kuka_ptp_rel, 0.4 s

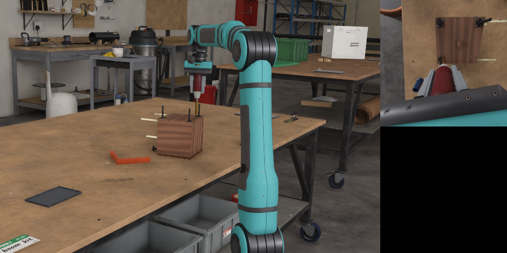R joints 41 6 87 0 88 25, 553 -434 265, 0 0 -100, 92 40 0, 35. Base. Camera -501 1337 555, 51 -83 -21, -85 -53 3

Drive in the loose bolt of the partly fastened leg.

GRIP(0.0)
